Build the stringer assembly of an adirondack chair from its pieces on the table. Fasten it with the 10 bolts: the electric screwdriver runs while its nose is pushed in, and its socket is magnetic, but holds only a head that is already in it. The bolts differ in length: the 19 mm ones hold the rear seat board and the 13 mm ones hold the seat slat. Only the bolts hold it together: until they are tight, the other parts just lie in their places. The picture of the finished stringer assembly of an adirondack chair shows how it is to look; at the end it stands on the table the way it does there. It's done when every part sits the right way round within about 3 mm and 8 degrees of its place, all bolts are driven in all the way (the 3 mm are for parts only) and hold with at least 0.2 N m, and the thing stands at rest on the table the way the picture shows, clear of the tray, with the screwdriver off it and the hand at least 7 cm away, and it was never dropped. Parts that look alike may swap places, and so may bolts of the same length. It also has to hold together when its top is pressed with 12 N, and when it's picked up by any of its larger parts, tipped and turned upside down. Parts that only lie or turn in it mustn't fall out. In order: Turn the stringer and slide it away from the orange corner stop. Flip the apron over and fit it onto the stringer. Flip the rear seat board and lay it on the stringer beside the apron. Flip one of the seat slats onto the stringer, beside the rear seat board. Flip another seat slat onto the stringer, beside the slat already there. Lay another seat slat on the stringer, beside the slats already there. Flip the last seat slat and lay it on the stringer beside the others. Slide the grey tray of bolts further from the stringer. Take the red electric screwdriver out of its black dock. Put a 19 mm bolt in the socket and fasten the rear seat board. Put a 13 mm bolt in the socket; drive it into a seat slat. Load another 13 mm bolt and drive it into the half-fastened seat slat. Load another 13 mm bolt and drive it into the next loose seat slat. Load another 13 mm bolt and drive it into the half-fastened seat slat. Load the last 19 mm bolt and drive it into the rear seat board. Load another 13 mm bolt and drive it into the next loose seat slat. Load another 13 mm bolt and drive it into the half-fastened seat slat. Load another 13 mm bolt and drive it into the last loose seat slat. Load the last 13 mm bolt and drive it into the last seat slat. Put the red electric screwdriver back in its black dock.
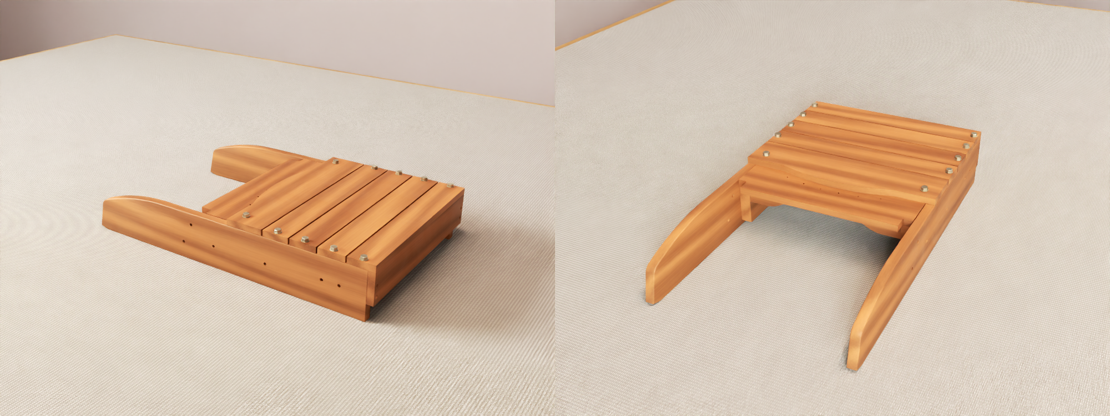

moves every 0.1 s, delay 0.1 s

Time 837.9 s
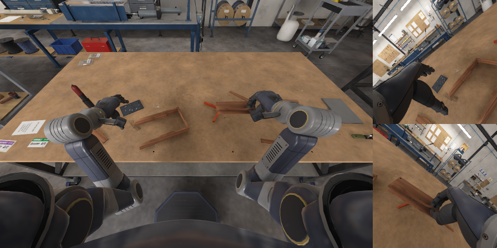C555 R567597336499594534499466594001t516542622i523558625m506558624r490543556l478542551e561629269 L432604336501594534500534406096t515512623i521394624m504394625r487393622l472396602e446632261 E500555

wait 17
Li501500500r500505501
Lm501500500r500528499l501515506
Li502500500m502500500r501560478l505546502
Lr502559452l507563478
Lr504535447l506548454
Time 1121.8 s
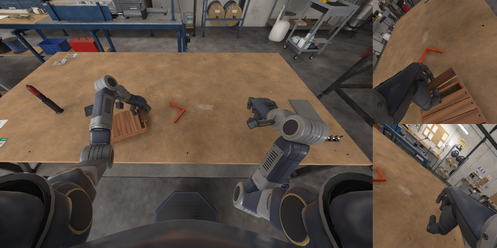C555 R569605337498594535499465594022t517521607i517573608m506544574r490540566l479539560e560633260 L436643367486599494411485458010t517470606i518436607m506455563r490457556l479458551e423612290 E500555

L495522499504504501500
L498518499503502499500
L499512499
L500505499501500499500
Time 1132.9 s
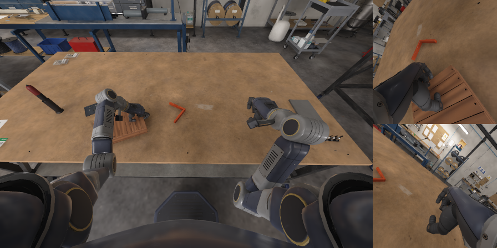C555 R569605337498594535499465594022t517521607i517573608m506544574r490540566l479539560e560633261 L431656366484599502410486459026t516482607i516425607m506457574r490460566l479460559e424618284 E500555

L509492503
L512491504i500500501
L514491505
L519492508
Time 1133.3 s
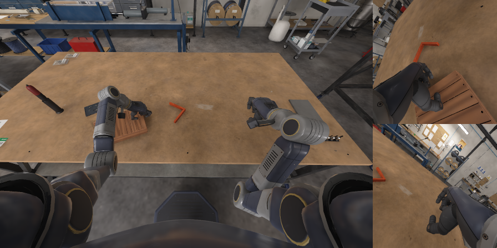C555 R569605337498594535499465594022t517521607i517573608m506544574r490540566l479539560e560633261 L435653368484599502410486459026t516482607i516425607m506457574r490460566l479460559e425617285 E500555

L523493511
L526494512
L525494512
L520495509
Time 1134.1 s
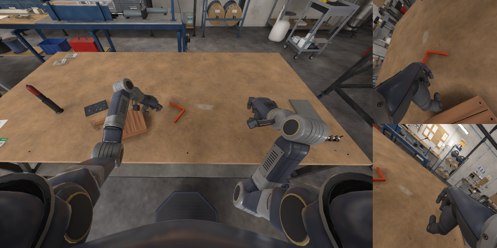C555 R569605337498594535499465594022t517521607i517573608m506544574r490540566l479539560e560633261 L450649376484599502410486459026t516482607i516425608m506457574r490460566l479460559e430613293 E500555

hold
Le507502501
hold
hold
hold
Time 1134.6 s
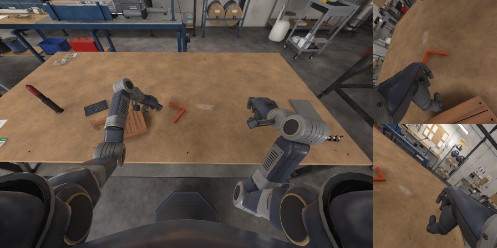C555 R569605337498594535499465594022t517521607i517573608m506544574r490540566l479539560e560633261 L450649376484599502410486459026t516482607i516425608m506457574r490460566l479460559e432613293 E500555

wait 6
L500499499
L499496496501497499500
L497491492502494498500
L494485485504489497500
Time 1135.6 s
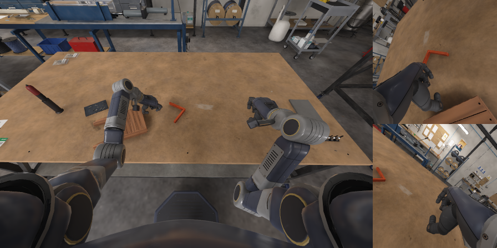C555 R569605337498594535499465594022t517521607i517573608m506544574r490540566l479539560e560633261 L450648375485599502411487456026t516482607i516425608m506457574r490460566l479460559e432614292 E500555

L492478479506484495500
L490472473507480493500
L489469471507478493500
L488468470507477493500
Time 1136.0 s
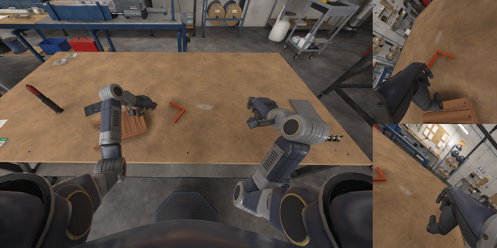C555 R569605337498594535499465594022t517521607i517573608m506544574r490540566l479539560e560633261 L446637366492599509425500434026t516482607i516425608m506457574r490460566l479460559e433622281 E500555

L488467470507476492500
L487468470507476492500
L487468470507477493500
L488468470507477493500
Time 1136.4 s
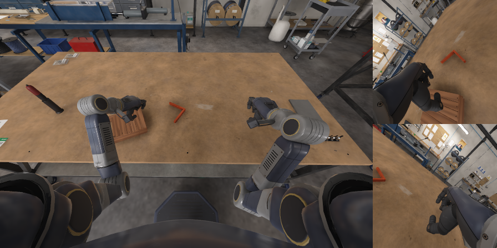C555 R569605337498594535499465594022t517521607i517573608m506544574r490540566l479539560e560633261 L441623353498598519454516413026t516482607i516425608m506457574r490460566l479460559e437629269 E500555

L489469470507477493500
L490471472507478493500
L491474475506480493500
L493480481505485495500
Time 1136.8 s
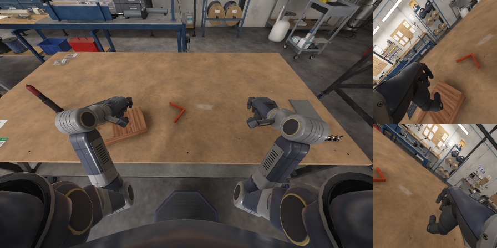C555 R569605337498594535499465594022t517521607i517573608m506544574r490540566l479539560e560633261 L436610341500595530488530405026t516482607i516425608m506457574r490460566l479460559e441632260 E500555

L495487488503490497500
L498493494501495499500
hold
L500500499
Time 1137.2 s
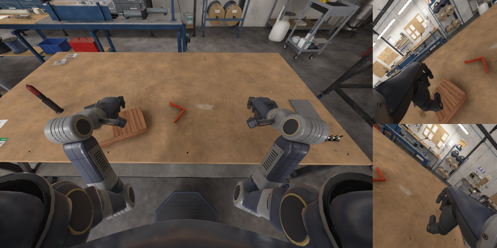C555 R569605337498594535499465594022t517521607i517573608m506544574r490540566l479539560e560633261 L434605337500594534501534406026t516482607i516425608m506457574r490460566l479460559e442633259 E500555

hold
hold
hold
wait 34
B501507500
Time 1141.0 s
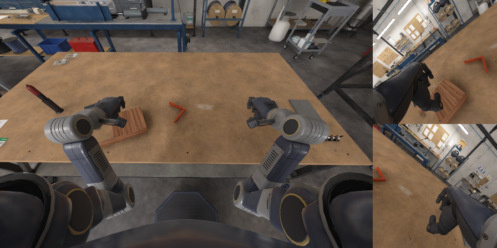C555 R569605337498594535499465594022t517521607i517573608m506544574r490540566l479539560e560633261 L434605337500594534501534406026t516482607i516425608m506457574r490460566l479460559e442633259 E500555

B504518500
L497500499 B507531500
B509541500
B510551500
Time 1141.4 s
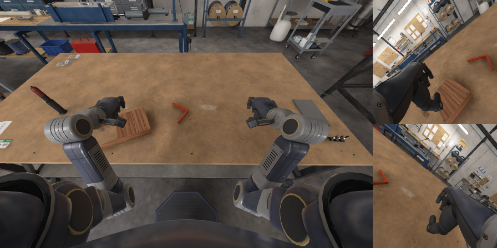C554 R563602338498594535500465594022t517521607i517573608m506544574r490540566l479539560e554630261 L428602338500594534500534406026t516482607i516425608m506457574r490460566l479460559e436630260 E500555

B511557500
B512560500
B513561501
B513559501
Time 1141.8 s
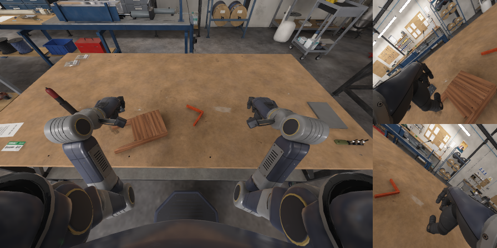C555 R563602339498594535499465594022t517521607i517573608m506544574r490540566l479539560e557630263 L428602339500594534501534406026t516482607i516425608m506457574r490460566l479460559e439630260 E500555

B511554500
B509546500
B508537500
B506525500
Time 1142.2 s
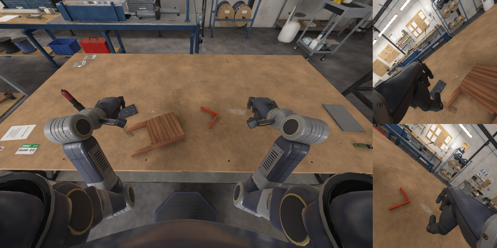C555 R566602337499594535499465594022t517521607i517573608m506544574r490540566l479539560e559630260 L431602337500594534501534406026t516482607i516425608m506457574r490460566l479460559e442629258 E500555

B503513500
hold
hold
hold
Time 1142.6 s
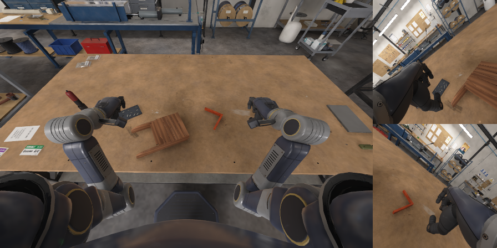C556 R568604334499594535500465594022t517521607i517573608m506544574r490540566l479539560e557631258 L433603334500594534500534406026t516482607i516425608m506457574r490460566l479460559e440631256 E500555

hold
hold
hold
hold
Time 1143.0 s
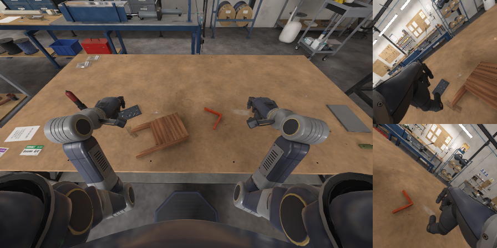C556 R567604334499594535500465594022t517521607i517573608m506544574r490540566l479539560e556631258 L431603335500594534500534406026t516482607i516425608m506457574r490460566l479460559e439631257 E500555

hold
hold
hold
hold
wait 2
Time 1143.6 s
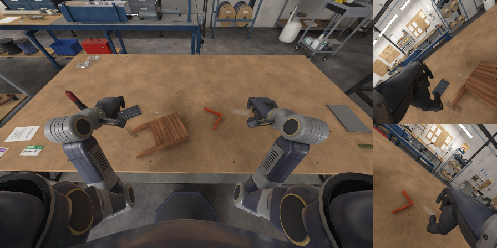C556 R567604334499594535500465594022t517521607i517573608m506544574r490540566l479539560e556631258 L432603335500594534500534406026t516482607i516425608m506457574r490460566l479460559e439631257 E500555

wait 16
Lt500498499i500502503
Lt501491495i499510511
Lt502481486i500520516
Lt504479480i501523513l499501500
Lt503484480i502519505
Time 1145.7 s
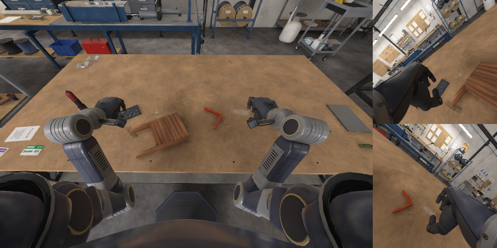C556 R567604334499594535500465594022t517521607i517573608m506544574r490540566l479539560e556631258 L432603335500594534500534406007t517468599i515436623m506457574r490460566l479460559e439631257 E500555

Lt503492486i501510499
Li501506498
Lt501498497
Li500501500
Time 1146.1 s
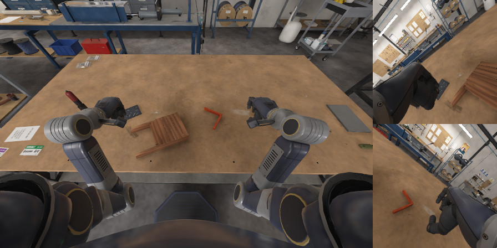C556 R567604334499594535500465594022t517521607i517573608m506544574r490540566l479539560e556631258 L432603335500594534500534406000t521457581i517451624m506457574r490460566l478461559e439631257 E500555

L499501502
L498504507
L497508515
L495512524
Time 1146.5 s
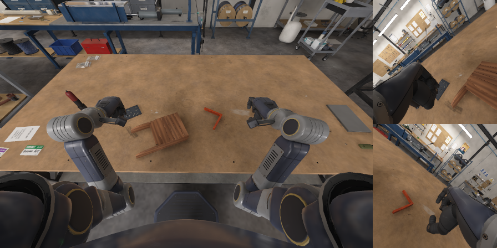C556 R567604334499594535500465594022t517521607i517573608m506544574r490540566l479539560e556631258 L431605337500594534500534406000t521456581i517452625m506457574r490460566l478461559e439631257 E500555

L493516532
L492518536
L491519538
L491520540
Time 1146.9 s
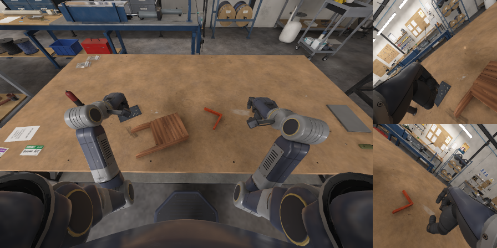C556 R567604334499594535500465594022t517521607i517573608m506544574r490540566l479539560e556631258 L428612352500594533500533406000t521456581i517452625m506457574r490460566l478461559e438630259 E500555

L491520540
L491519540
L491518540
L490518540
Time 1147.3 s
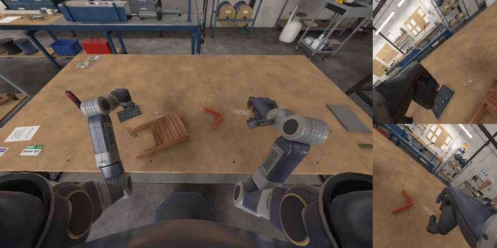C556 R567604334499594535500465594022t517521607i517573608m506544574r490540566l479539560e556631258 L424621370500594533500533406000t521456581i517452625m506457574r490460566l478461559e435628266 E500555

L490519540
L491520540
L491520539
L491520538
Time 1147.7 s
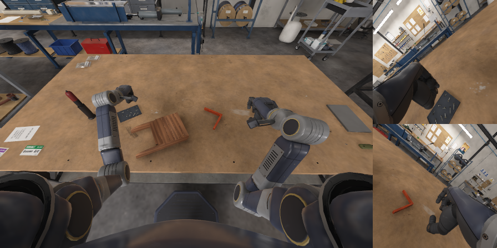C556 R567604334499594535500465594022t517521607i517573608m506544574r490540566l479539560e556631258 L420630388500594533500533406000t521456581i517452625m506457574r490460566l478461559e433624275 E500555

L492523533
L494528526
L496531516
L498533507
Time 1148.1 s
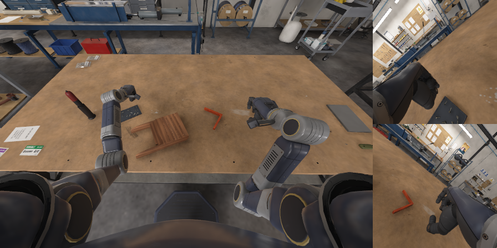C556 R567604334499594535500465594022t517521607i517573608m506544574r490540566l479539560e556631258 L417642401500594533500533406000t521456581i517452625m506457574r490460566l478461559e430618284 E500555

L499529502
L501521500
L501511499
hold
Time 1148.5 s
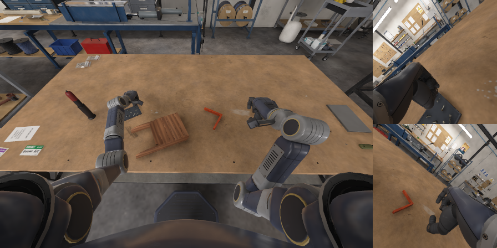C556 R567603334499594535500465594022t517521607i517573608m506544574r490540566l479539560e557631258 L416653402500594534500534406000t521456581i517452625m506457574r490460566l478461559e431618284 E500555

L500500499
hold
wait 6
L500504499
L501510499
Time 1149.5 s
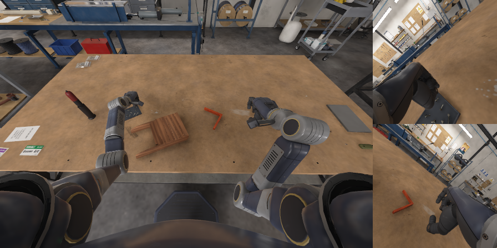C556 R567603334499594535500465594022t517521607i517573608m506544574r490540566l479539560e557631258 L416654402500594534500534406000t521456581i517452625m506457574r490460566l478461559e431618284 E500555

L502514499
L501516500
L500514500
L500511499
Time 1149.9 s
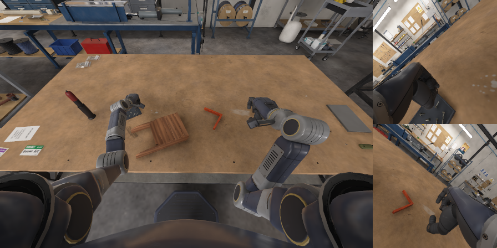C556 R567603334499594535500465594022t517521607i517573608m506544574r490540566l479539560e557631258 L417660403500594534500534406000t521456581i517452625m506457574r490460566l478461559e431618285 E500555

L500508498
L501506498
L500503499
L500502499
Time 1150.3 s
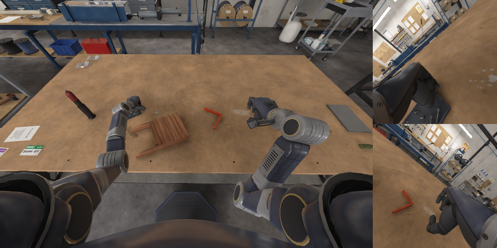C556 R567603334499594535500465594022t517521607i517573608m506544574r490540566l479539560e557631258 L417664403500594534500534406000t521456581i517452624m506457574r490460566l478461559e431618285 E500555

hold
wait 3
Li500499500
L500503498
hold
